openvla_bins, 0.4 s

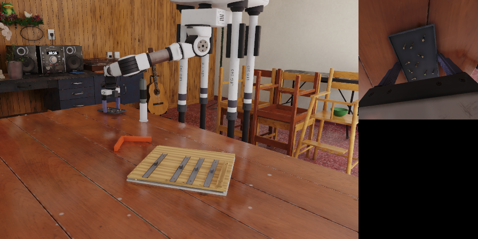R -405 -64 1774, -2 96 26, 53 -22 82, 96. Base. Camera 439, 2 -96 -27

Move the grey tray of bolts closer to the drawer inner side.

138 88 84 128 94 118 213 128 128 128
